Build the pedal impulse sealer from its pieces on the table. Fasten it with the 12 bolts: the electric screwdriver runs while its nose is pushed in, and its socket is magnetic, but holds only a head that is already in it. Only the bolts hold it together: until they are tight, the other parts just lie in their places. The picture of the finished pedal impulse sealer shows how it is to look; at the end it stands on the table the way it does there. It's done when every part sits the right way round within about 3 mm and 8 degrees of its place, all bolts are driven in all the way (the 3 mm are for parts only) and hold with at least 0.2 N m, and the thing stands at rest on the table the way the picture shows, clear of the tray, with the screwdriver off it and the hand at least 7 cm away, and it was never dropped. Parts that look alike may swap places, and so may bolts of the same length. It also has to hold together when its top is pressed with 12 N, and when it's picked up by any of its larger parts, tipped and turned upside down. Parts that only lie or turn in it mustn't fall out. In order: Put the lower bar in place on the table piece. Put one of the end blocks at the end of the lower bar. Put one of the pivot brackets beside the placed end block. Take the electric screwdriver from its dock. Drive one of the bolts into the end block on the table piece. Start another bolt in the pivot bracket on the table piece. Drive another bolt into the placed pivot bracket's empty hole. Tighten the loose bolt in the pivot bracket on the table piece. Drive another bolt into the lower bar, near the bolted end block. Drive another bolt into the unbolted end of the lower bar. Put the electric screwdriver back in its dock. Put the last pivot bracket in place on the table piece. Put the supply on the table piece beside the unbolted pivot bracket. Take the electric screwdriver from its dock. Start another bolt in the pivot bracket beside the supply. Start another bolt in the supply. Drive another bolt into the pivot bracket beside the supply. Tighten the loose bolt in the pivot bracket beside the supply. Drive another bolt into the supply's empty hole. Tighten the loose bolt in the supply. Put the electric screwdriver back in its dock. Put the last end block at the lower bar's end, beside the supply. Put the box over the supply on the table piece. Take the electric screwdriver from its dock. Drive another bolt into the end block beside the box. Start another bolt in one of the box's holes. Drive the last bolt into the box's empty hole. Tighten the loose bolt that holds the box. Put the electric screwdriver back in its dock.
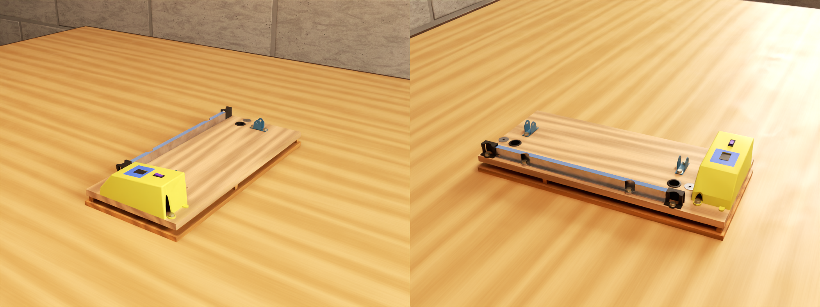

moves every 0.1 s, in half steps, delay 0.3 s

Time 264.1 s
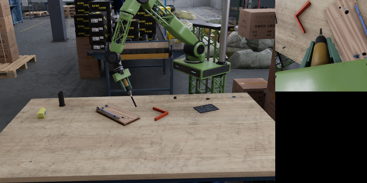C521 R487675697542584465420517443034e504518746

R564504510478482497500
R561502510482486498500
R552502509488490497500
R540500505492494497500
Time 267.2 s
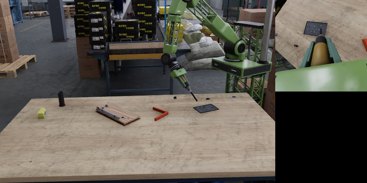C521 R589677710549571449427502432034e587519757

B491504498
hold
hold
hold
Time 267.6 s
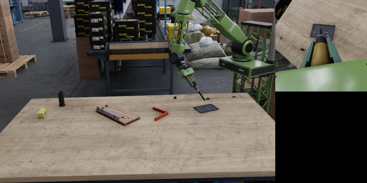C521 R600677712548571449426502433034e596519758

hold
hold
hold
hold
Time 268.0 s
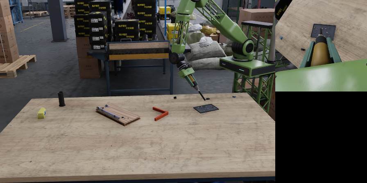C521 R599677712549571449426502433034e596519758

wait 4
R500502500
R501514498
R503524495
R503530495500498500500
R502530497
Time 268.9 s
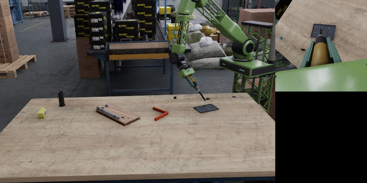C521 R600679712549571449426502433034e595520758

R501526498
R500516500
R502506501
hold
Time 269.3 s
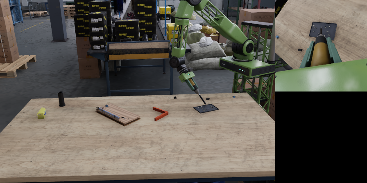C521 R600685711549571449427502432034e592526755

hold
hold
hold
hold
hold
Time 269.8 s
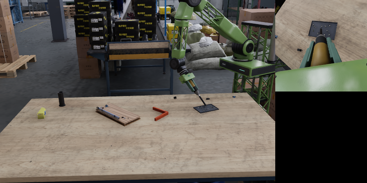C521 R600686711549571449427502432034e591527754

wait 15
R499500497
R501500496500498500500
R501500491
R502502487498498499500
R503504485498496499500
R503502485
R502500487499498502500
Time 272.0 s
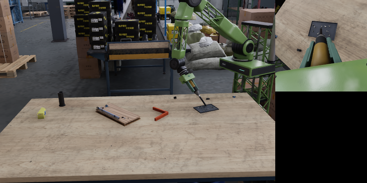C521 R601686709550571450428502431034e591528753

R504502491
R505506493
R503506495
R502504497
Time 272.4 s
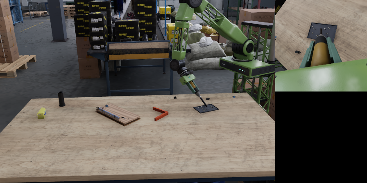C521 R601687706550571450429501429034e592529750

R502502497
R502504497
R504504498
R504504498
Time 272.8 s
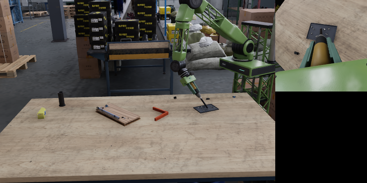C521 R602689705550571450429501430034e592530749

hold
R501502498
hold
hold
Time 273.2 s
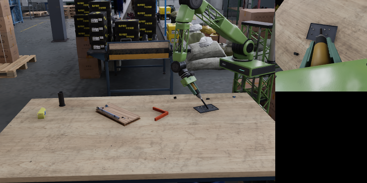C521 R603690705550571450429501429034e591531748

hold
hold
hold
hold
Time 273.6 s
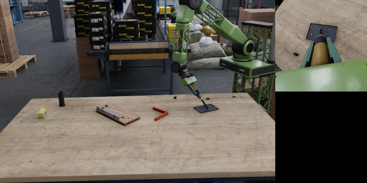C521 R603690704551570450429501430034e591531748

R500500500
R501502498
hold
hold
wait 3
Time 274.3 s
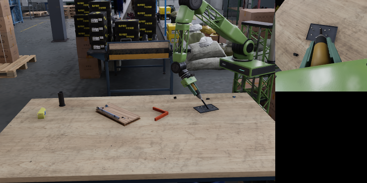C521 R603690704551570450429501430034e591532747

R502502501
R507502505503508502500
R512502508503518502500
R515502510503524502500
R518502510502528501500
R520502509502528501500
R520500509503528502500
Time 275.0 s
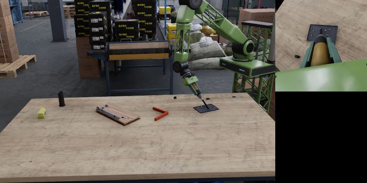C521 R606690705545570444421501438034e591530749

R522500507504530501500
R520502506503528499500
R512502501502516501500
R505502496
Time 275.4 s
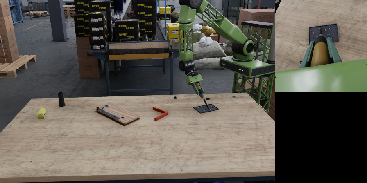C521 R610690707531570436409501458034e592529749

R503502495
hold
hold
hold
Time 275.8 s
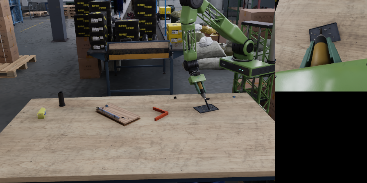C521 R612690707526570433406501465034e593530747

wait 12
R498504499503500499500
R499504497508514488500
R500504500514530473500
R502504501517536468500
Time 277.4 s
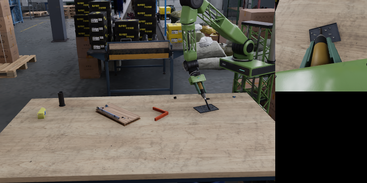C521 R612690706527569433407502464034e592530747

R502504501518536466500
R502502501513526477500
hold
R500502500499484516500
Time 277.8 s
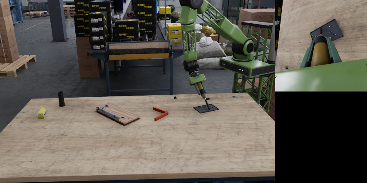C521 R612690706526569433404528492034e592530747

R498502499491462538500
R498502499487450547500
R498502499486448549500
R497502501485448550500
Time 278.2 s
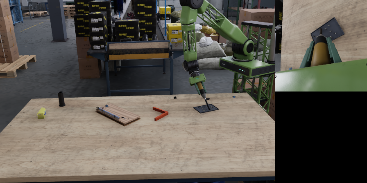C521 R612690706526569433404512474034e593530747

R497502501486450549500
R498502499492466533500
hold
R500502500509516487500
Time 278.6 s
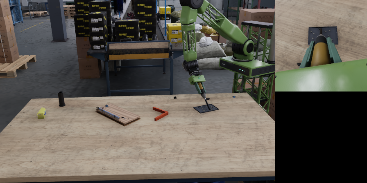C521 R611690706527570434422475442034e593530747

R502502501516540465500
R502502501519550455500
R502502501520550453500
R502500501516540462500
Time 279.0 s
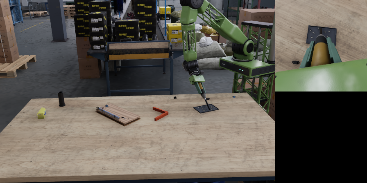C521 R612691706526570433411491455034e593530747

R503500499511526476500
R500502500499500502500
R498506503488472525500
R497506505482460536500
